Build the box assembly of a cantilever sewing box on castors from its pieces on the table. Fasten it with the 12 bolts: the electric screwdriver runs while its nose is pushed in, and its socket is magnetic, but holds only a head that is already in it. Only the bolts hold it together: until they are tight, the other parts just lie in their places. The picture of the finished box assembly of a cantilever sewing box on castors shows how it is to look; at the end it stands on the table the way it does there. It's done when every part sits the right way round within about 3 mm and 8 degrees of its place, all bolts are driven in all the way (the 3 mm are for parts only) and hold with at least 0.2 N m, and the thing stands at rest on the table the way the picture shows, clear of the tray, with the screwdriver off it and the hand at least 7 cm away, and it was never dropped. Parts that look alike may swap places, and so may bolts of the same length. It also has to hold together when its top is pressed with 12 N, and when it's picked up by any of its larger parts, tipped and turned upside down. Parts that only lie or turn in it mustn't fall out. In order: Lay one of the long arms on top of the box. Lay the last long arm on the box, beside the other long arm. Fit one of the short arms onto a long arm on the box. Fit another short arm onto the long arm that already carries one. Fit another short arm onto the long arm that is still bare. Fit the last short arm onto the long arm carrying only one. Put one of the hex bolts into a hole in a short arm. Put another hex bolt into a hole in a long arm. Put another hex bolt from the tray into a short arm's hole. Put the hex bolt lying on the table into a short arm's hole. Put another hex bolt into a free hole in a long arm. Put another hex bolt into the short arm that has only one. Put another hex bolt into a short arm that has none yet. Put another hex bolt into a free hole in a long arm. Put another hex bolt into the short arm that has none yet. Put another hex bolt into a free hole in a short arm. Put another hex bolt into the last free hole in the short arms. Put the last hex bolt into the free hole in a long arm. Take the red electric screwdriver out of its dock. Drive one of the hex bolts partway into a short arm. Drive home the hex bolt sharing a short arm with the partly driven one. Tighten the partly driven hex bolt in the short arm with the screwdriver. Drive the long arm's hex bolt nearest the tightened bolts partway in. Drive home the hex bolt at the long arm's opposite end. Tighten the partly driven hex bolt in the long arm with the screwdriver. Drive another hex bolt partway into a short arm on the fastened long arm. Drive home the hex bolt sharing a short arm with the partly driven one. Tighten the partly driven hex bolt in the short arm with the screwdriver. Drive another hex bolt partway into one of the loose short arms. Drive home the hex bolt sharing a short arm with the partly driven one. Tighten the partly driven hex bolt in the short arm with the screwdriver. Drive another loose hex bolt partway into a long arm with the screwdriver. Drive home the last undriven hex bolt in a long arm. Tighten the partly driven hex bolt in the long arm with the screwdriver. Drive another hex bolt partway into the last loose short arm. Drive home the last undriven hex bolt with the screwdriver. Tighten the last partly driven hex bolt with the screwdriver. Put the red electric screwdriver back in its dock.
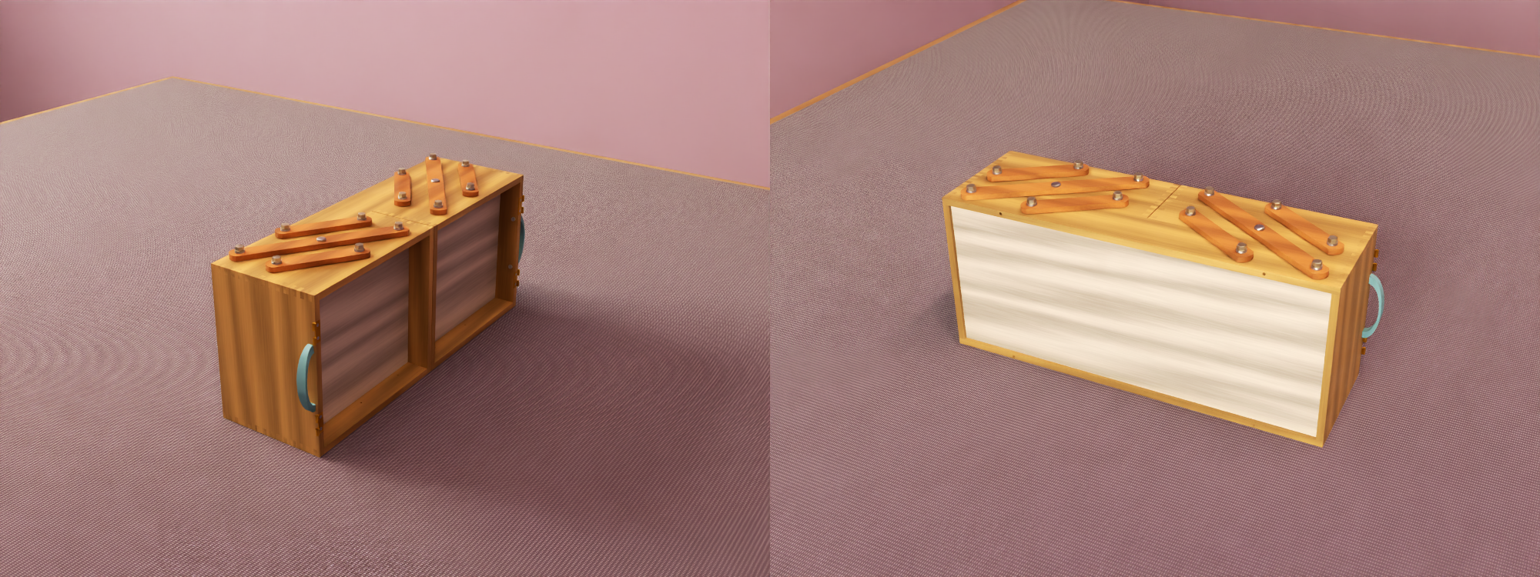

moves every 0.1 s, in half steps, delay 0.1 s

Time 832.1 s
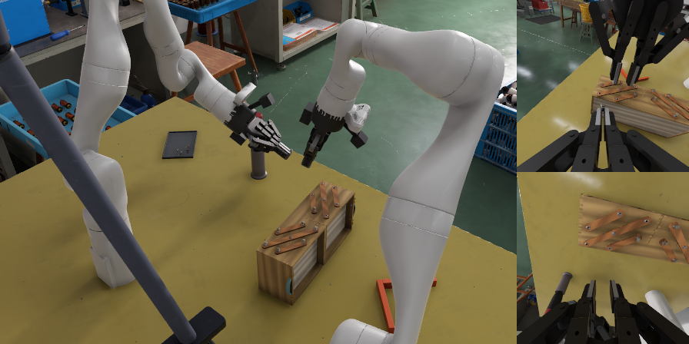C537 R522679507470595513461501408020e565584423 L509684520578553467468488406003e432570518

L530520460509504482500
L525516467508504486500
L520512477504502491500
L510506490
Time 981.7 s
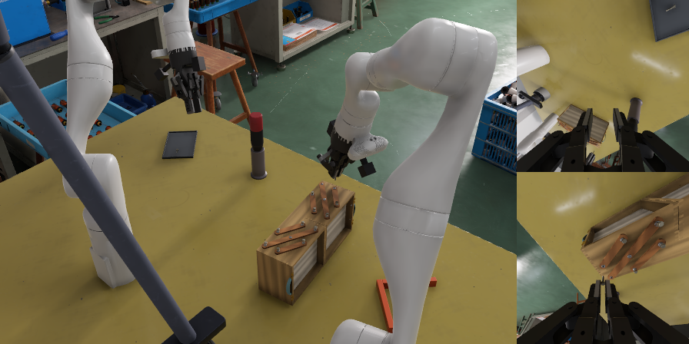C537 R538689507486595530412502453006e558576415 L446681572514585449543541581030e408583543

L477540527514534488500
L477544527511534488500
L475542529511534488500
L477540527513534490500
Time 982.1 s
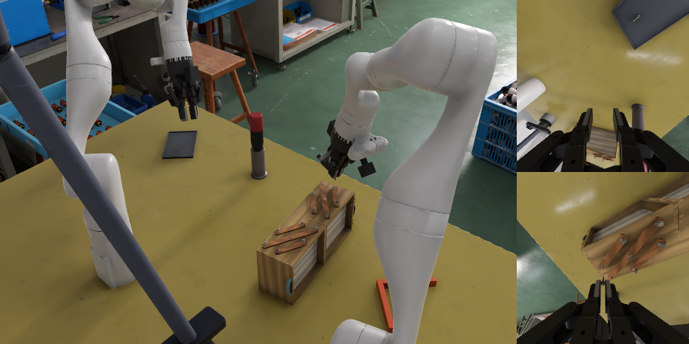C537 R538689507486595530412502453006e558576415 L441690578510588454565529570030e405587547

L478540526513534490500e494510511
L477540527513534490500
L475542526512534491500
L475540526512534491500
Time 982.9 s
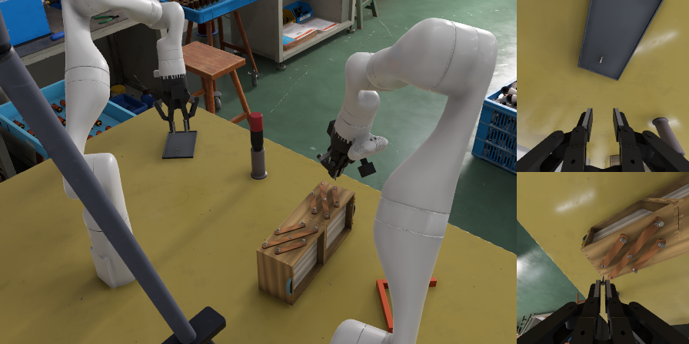C537 R538689507486595530412502453006e558576415 L431708590503594465595509531030e400595554

L477542527509534494500
L476542525509532494500
L483540519506526495500
L487540513505518496500
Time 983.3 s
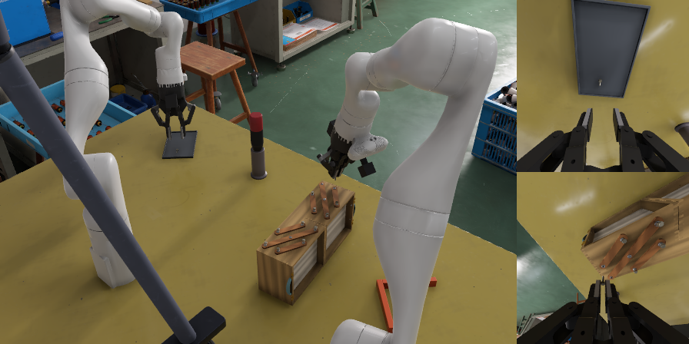C537 R538689507486595530412502453006e558576415 L427716596500596471600503507030e397599557

L492534507504510498500
L495522504
L497512500
hold
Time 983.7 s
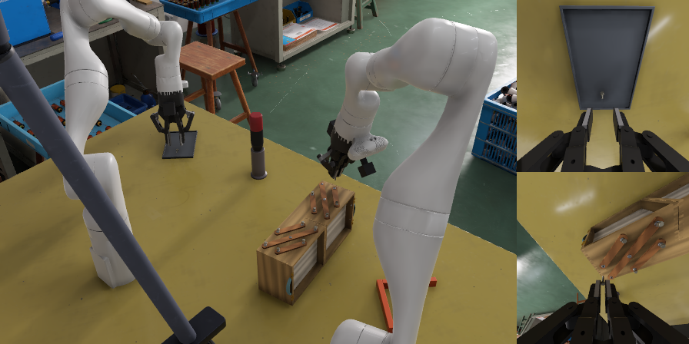C537 R538689507486595530412502453006e558576415 L425723597499596473600501501030e396603560

L500500500
hold
hold
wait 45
L500500500500500500481
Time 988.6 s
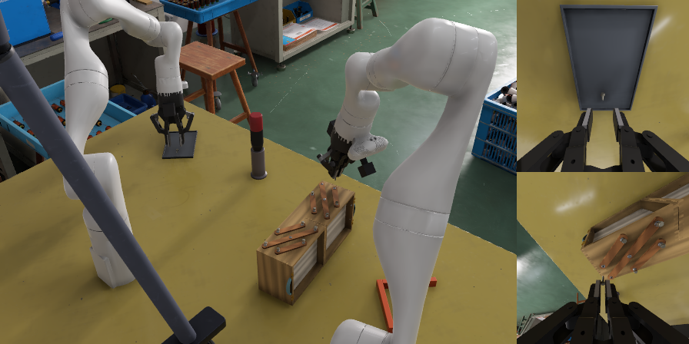C537 R538689507486595530412502453006e558576415 L425723597499596473600501501030e395603560

hold
hold
hold
hold
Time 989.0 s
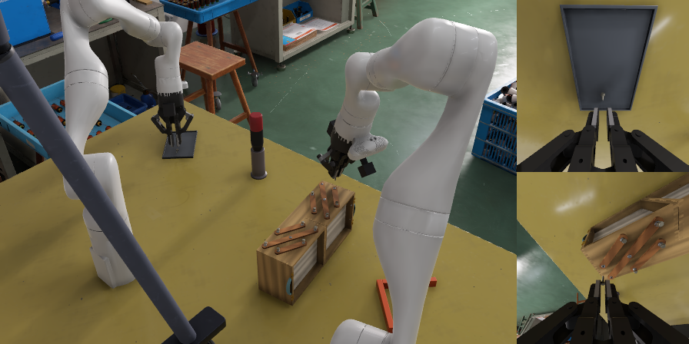C537 R538689507486595530412502453006e558576415 L425723597499596473600501501011e395603560

L500504500
L500510500500502500500
L501516498
L501520498500504500500
L501520498500504500500
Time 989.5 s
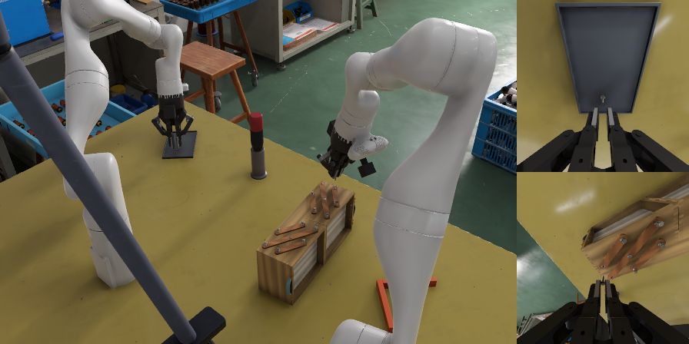C537 R538689507486595530412502453006e558576415 L425725597499596473600501500011e396604560

L500520497
L500516500
L500510500
L500506500
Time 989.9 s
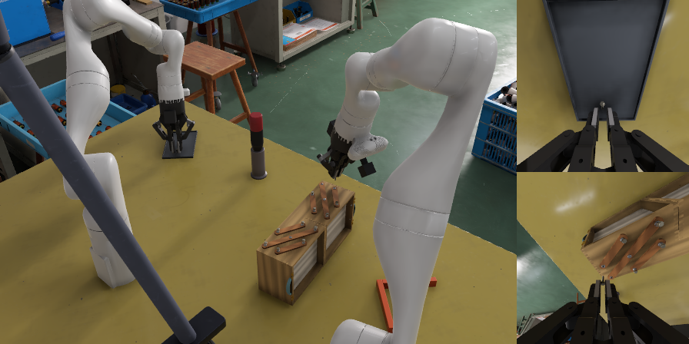C537 R538689507486595530412502453006e558576415 L425729597498596473600501499011e396606562

L499504502
hold
L499502502500500500496
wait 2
L500504500500500500504
hold
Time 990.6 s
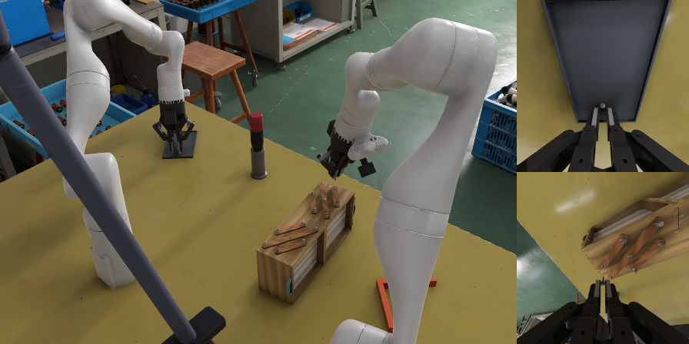C537 R538689507486595530412502453006e558576415 L425729597498596473600501499011e396606562

hold
hold
L503498500
hold
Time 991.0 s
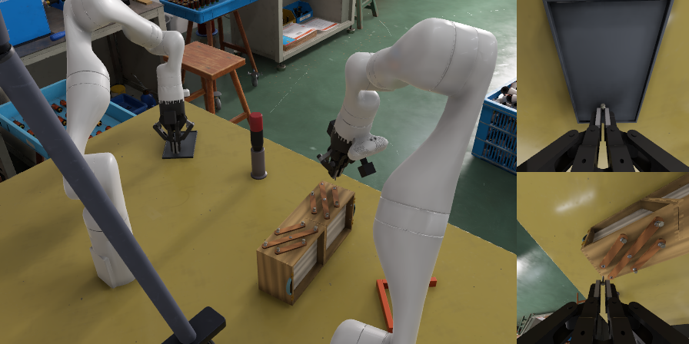C537 R538689507486595530412502453006e558576415 L425729597498596473600502499003e396606562

L501504498
hold
hold
hold
hold
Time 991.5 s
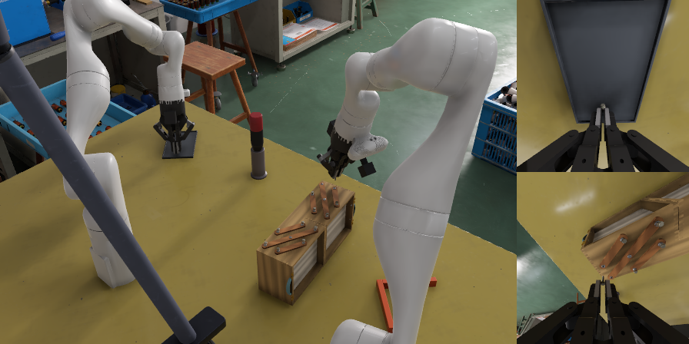C537 R538689507486595530412502453006e558576415 L425729597498596473600501499003e396606562

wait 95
R500502500
R500508500
R500514500
R499516502
R499514502
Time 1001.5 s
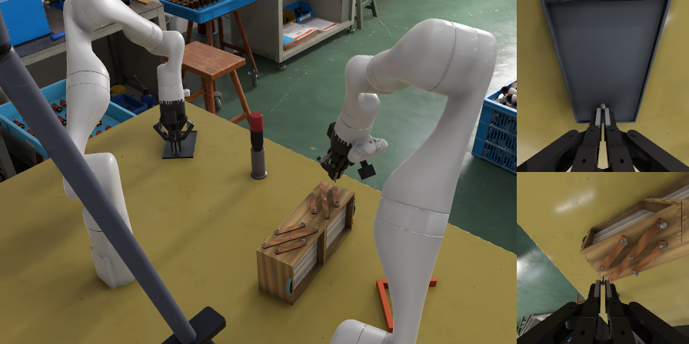C537 R538691507486595529412502453006e559576416 L425729597498596473600501499003e396606562

R500514500
R500514500
R500514500
R499514502
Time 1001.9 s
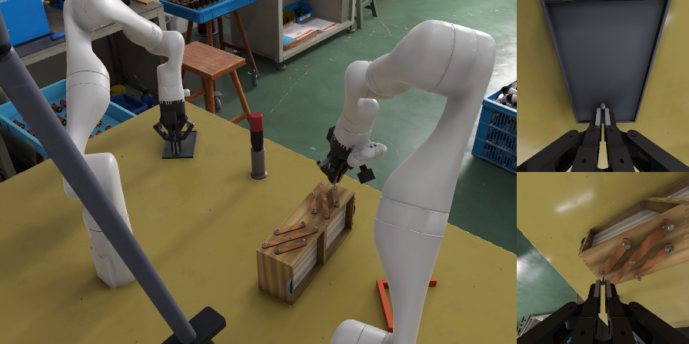C537 R537693508486595530412502453006e559577417 L425729597498596473600501499003e396606562

R500514500
R500512500
hold
hold
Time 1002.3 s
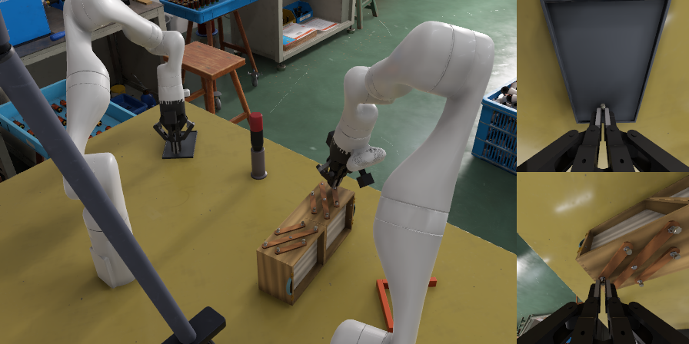C537 R537696508486595529412502453006e559578419 L425729597498596473600501499003e396606562

hold
hold
hold
hold
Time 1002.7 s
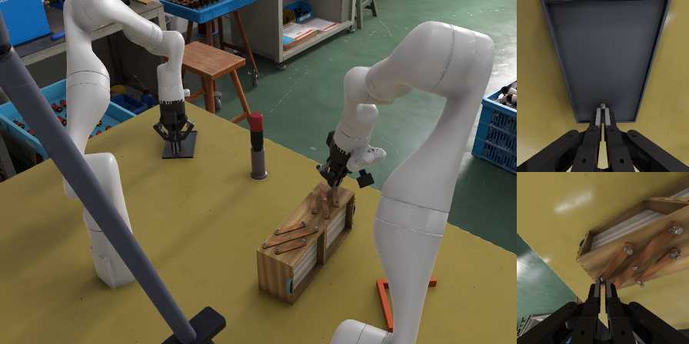C537 R537696508486595530412502453006e559578419 L425729597498596473600501499003e396606562

hold
hold
hold
hold
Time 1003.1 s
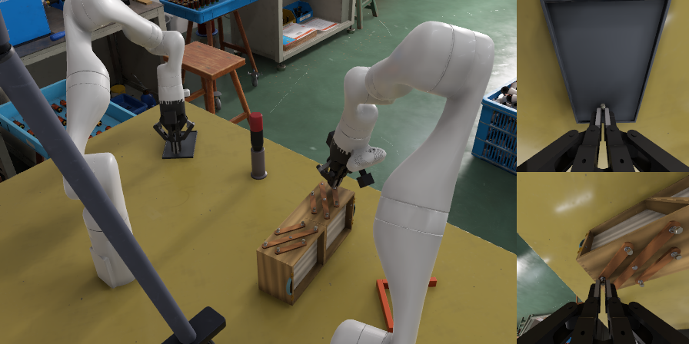C537 R537696508486595530412502453006e559578419 L425729597498596473600501499003e396606562

hold
hold
hold
hold
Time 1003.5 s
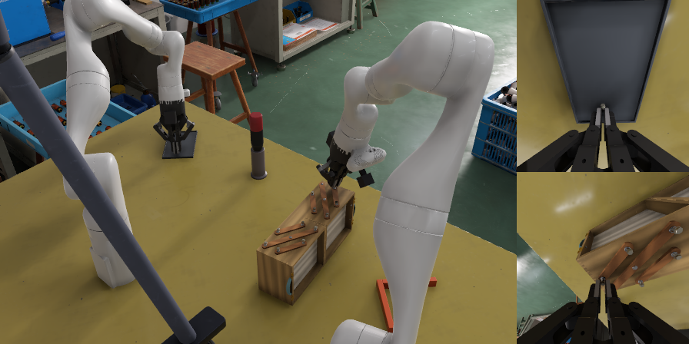C537 R537696508486595530412502453006e559578419 L425729597498596473600501499003e396606562

hold
hold
hold
hold
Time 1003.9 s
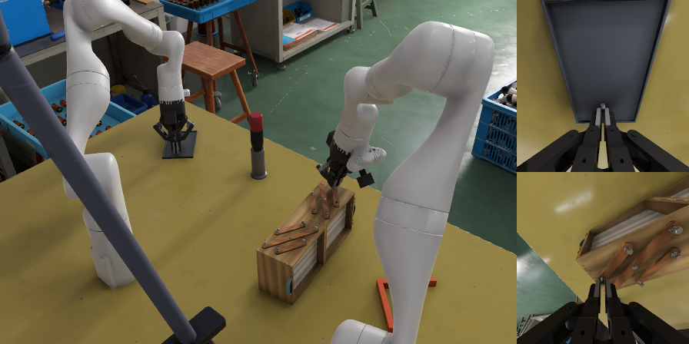C537 R537696508486595530412502453006e559578419 L425729597498596473600501499003e396606562

hold
hold
hold
hold
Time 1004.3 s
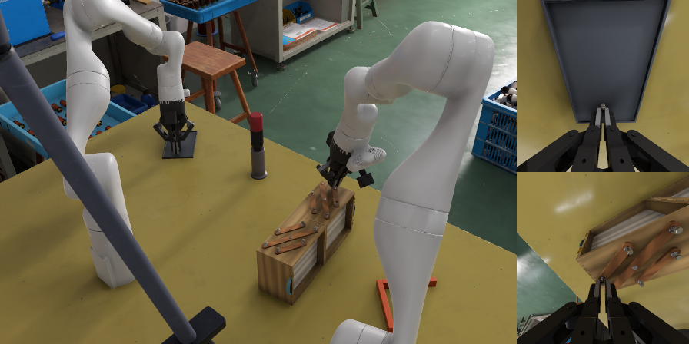C537 R537696508486595530412502453006e559578419 L425729597498596473600501499003e396606562

hold
hold
hold
hold
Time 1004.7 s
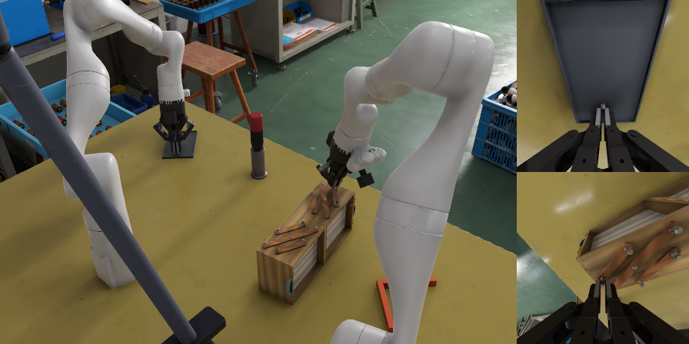C537 R537696508486595530412502453006e559578419 L425729597498596473600501499003e396606562

R500500500502500501500
hold
R500500500503500500500
hold
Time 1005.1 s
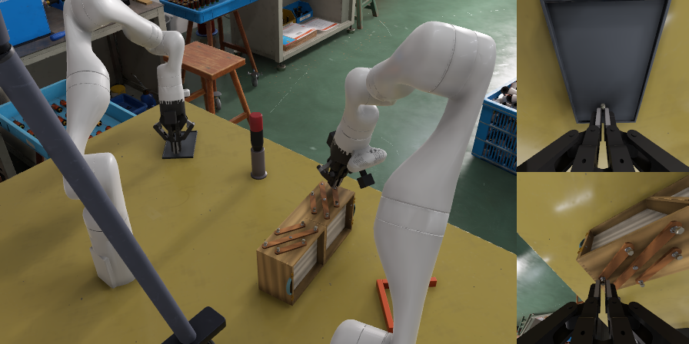C537 R538696508486594530412502453006e560578418 L425729597498596473600501499003e396606562

R500500500502500501500
hold
hold
hold
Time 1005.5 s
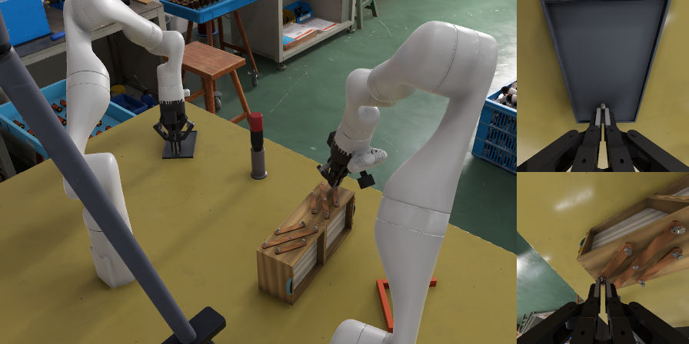C537 R538696508486594532412502453006e560578418 L425729597498596473600501499003e396606562

hold
hold
hold
hold
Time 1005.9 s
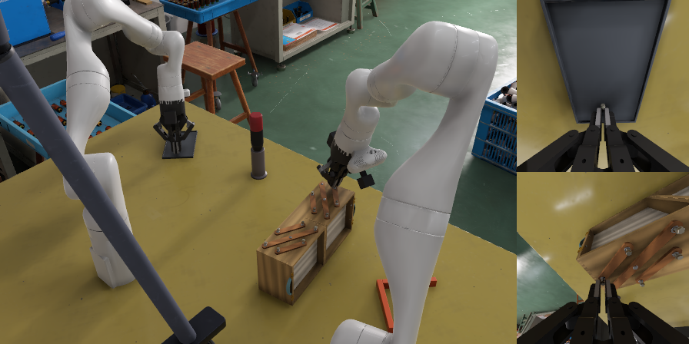C537 R537696508485594531412502453006e560578418 L425729597498596473600501499003e396606562

hold
hold
hold
hold
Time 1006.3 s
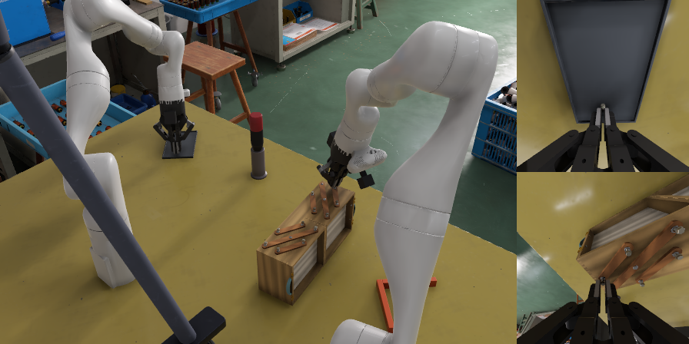C537 R537696508485594531412502453006e560578418 L425729597498596473600501499003e396606562

hold
hold
hold
R500500500499500502500
hold
